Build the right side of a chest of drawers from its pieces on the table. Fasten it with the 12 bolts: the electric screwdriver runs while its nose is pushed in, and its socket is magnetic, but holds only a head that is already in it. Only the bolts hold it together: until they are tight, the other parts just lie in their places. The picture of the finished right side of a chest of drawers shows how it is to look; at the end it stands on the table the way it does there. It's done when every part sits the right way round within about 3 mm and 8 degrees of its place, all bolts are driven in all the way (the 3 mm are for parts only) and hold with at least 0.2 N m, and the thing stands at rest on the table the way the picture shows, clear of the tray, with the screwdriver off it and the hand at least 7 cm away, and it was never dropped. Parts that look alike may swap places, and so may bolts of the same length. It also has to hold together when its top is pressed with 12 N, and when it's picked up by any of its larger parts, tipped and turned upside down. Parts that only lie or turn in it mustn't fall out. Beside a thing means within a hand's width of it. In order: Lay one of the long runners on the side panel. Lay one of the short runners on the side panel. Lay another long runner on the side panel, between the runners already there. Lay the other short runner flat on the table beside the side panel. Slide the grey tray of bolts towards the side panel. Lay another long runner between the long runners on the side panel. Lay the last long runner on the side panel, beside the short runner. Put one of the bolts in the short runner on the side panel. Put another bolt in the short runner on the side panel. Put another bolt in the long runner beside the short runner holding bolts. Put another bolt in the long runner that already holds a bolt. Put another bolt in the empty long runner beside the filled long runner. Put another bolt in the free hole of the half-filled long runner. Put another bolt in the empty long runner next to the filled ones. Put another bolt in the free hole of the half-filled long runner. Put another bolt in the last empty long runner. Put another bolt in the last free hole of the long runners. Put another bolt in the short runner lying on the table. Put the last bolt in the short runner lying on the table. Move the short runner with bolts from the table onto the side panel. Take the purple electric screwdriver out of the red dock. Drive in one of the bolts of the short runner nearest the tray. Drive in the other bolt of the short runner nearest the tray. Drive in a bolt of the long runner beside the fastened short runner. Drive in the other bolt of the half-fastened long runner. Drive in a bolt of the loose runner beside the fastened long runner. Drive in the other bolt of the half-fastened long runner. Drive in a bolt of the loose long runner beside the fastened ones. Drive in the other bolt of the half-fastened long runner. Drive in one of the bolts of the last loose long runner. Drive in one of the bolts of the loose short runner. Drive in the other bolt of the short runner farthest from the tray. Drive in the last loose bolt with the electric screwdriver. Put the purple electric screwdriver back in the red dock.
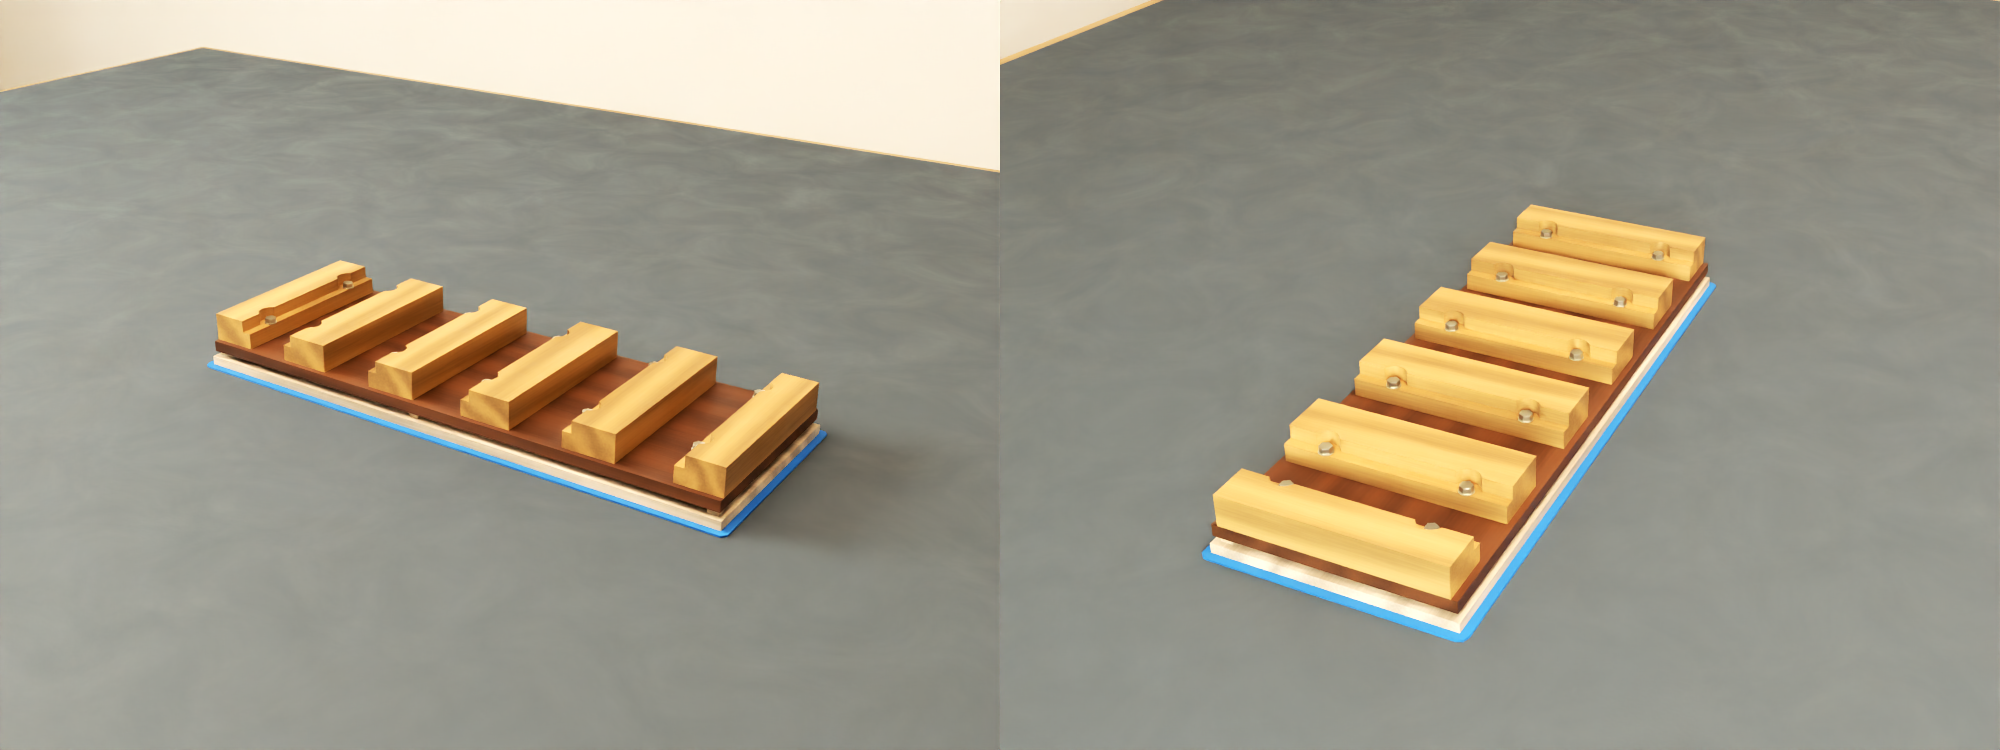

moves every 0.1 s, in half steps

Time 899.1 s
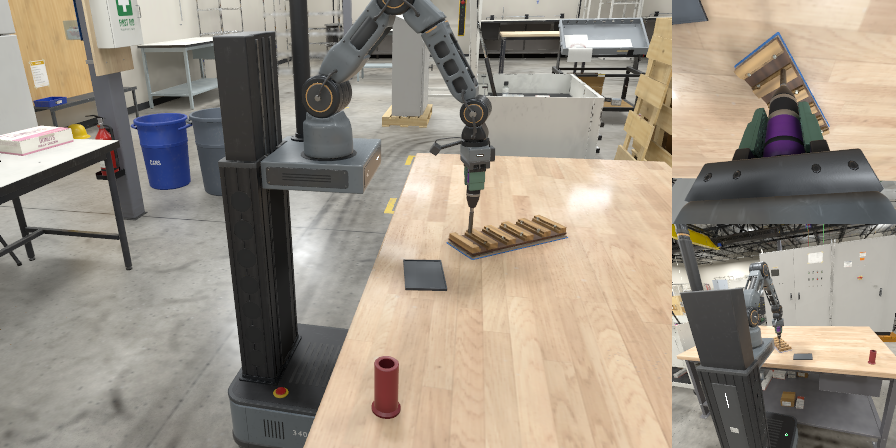C522 R590612584505600500498500600036e540494601

hold
R500504500
R500506500
hold
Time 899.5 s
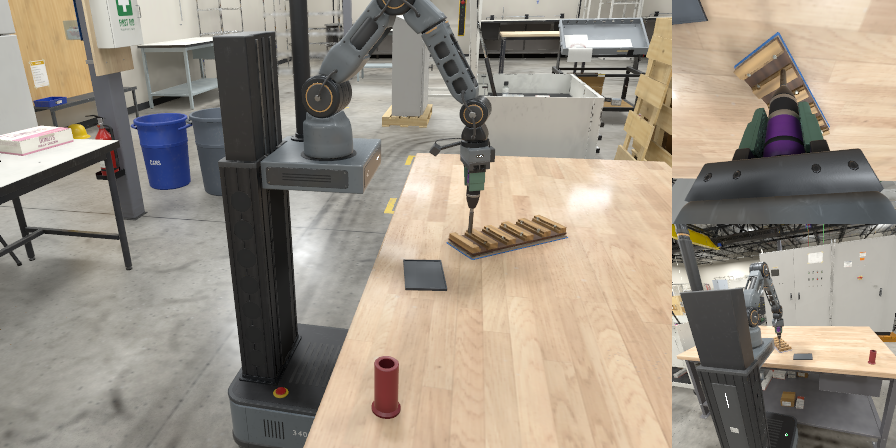C522 R590613584505600500498500600036e541494601

hold
R502506501
hold
hold
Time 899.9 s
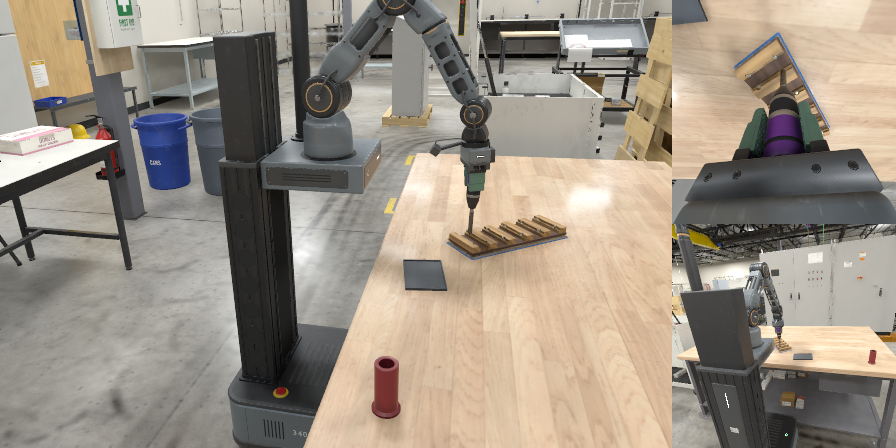C522 R590613584505600500498500600036e541494601

hold
R500506500
hold
R502508501
